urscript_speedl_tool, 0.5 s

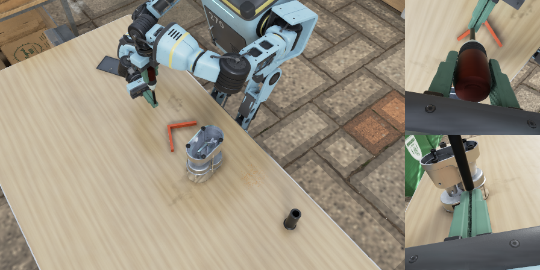R -188 1122 902, 59 19 -79, -80 0 -60, 2. L -182 952 893, 0 100 0, 63 0 78, 37. Base. Camera 1327, 0 83 56, 100 0 0

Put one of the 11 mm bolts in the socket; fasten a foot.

speedl(in_tool([0.000, 0.000, 0.000, 0.00, 0.00, 0.00]), a=5) # right
rq_move(255) # right
speedl(in_tool([-0.001, 0.000, 0.003, 0.00, 0.00, -0.77]), a=5) # left
rq_move(193) # left
set_base([0.000, 0.000, 0.000])
